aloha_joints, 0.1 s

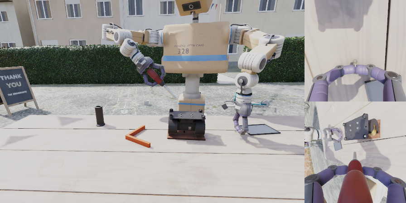R joints 102 53 -110 110 -37 24 -114, 391 -152 230, 2 70 -71, 0 -71 -70, 23, tips 0 -21 130, 0 19 130. L joints 75 16 -95 57 -74 -8 140, 458 216 23, 0 0 -100, -99 -15 0, 0, tips 0 7 128, 0 -7 129. Torso joints 513. Base. Camera 1175 14 366, -93 -25 -28, -25 97 -2
[1.318, 0.279, -1.650, 0.998, -1.294, -0.140, 2.437, 0.00, 0.000, 0.007, 0.128, 0.000, -0.007, 0.129, 1.783, 0.919, -1.914, 1.911, -0.648, 0.420, -1.986, 0.18, 0.000, -0.021, 0.130, 0.000, 0.019, 0.130, 0.513, 0.000, 0.000, 0.000]

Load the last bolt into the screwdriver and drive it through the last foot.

[1.317, 0.280, -1.649, 1.003, -1.296, -0.142, 2.440, 0.00, 0.000, -0.003, 0.121, 0.000, 0.011, 0.115, 1.784, 0.918, -1.913, 1.913, -0.649, 0.418, -1.983, 0.07, 0.000, -0.007, 0.123, 0.000, -0.004, 0.115, 0.513, 0.000, 0.000, 0.000]
